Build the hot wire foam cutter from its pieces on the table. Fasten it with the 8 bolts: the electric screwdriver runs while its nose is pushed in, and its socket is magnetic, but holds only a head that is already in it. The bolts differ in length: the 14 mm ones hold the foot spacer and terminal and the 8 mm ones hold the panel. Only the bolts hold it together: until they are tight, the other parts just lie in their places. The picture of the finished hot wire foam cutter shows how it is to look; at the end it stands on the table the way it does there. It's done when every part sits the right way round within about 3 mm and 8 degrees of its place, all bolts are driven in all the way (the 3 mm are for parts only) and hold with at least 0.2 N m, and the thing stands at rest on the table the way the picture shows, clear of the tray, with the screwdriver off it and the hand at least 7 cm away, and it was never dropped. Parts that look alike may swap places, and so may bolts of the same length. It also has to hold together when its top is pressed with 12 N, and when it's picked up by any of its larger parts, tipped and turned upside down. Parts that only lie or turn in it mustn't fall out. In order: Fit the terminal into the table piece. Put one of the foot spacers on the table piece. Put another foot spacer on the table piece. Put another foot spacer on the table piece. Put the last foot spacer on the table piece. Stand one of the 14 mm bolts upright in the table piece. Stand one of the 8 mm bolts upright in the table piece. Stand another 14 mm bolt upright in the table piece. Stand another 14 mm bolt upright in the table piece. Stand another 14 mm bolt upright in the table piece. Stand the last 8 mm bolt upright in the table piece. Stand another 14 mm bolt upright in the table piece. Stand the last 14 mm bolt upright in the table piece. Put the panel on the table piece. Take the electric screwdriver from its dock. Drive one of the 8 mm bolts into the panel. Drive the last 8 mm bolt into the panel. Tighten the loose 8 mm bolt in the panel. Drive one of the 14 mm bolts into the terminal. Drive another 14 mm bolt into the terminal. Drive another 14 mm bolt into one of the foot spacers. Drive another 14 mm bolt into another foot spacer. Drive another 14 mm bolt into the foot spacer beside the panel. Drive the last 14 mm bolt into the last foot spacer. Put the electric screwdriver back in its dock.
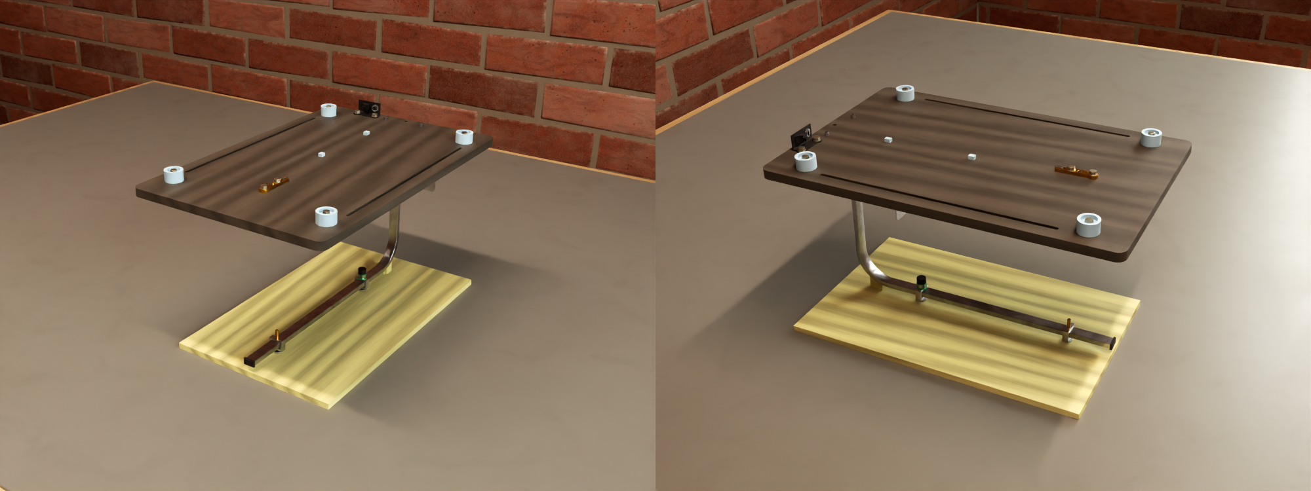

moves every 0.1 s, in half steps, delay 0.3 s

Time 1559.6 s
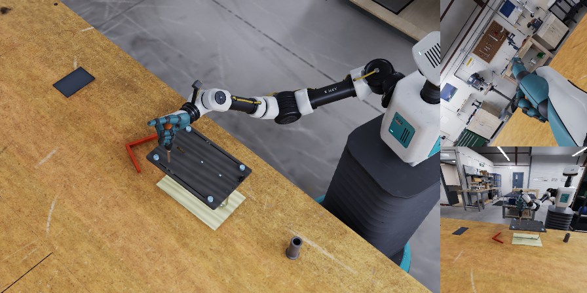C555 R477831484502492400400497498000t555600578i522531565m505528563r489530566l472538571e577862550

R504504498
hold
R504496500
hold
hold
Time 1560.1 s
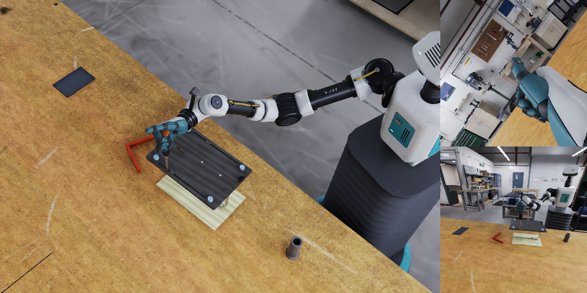C555 R475835482502493400400497498000t555600578i522531565m505528563r489530566l472538571e576860547

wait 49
R504498498
R506502495
R506506497
R506506497
R504506500
R504506498
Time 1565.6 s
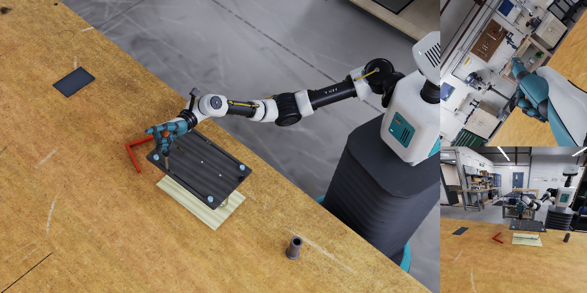C555 R475835482502493400400497499000t555600578i522531565m505528563r489530566l472538571e576860546

R504510498
R504512498
hold
R502508498
hold
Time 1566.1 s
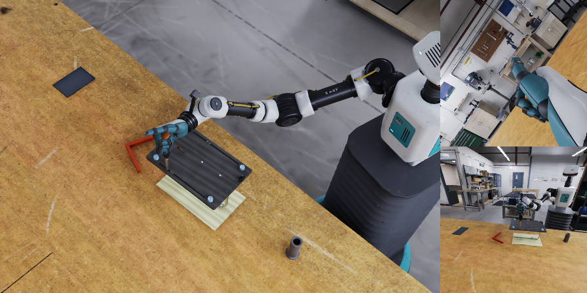C555 R475837481502493400400497499000t555600578i522531565m505528563r489530566l472538571e577861546

R504508498
R504508498
hold
hold
hold
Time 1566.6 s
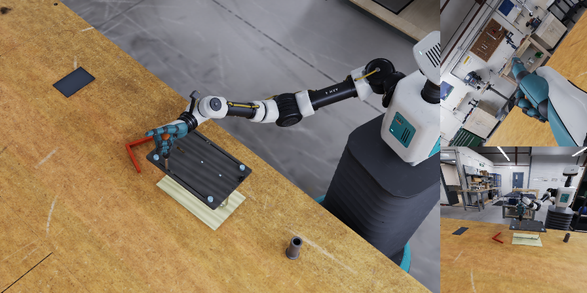C555 R475838481502494400400496498000t555600578i522531565m505529563r489530566l472538571e577861546

hold
hold
hold
hold
hold
